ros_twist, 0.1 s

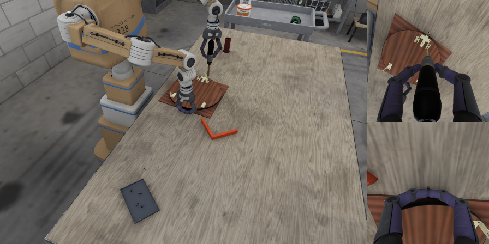R 454 -140 -2, 0 0 -100, -100 6 0, 0, tips 0 -7 129, 0 6 130. L 488 124 193, 2 -3 -100, 87 50 0, 24, tips 0 20 146, 0 -21 147. Base. Camera 756 -962 824, -25 65 -71, 93 36 1

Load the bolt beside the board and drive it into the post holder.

right_twist: {linear: {x: 0.000, y: -0.001, z: 0.020}, angular: {x: 0.00, y: 0.00, z: 0.00}}
right_gripper: {position: 0.000}
right_thumb: {thumb_x: 0.000, thumb_y: 0.000, thumb_z: 0.000}
right_index: {index_x: 0.000, index_y: 0.000, index_z: 0.000}
left_twist: {linear: {x: -0.073, y: -0.009, z: 0.050}, angular: {x: 0.00, y: 0.00, z: -0.17}}
left_gripper: {position: 0.009}
left_thumb: {thumb_x: 0.000, thumb_y: 0.000, thumb_z: 0.000}
left_index: {index_x: 0.000, index_y: 0.000, index_z: 0.000}
cmd_vel: {linear: {x: 0.000, y: 0.000}, angular: {z: 0.00}}
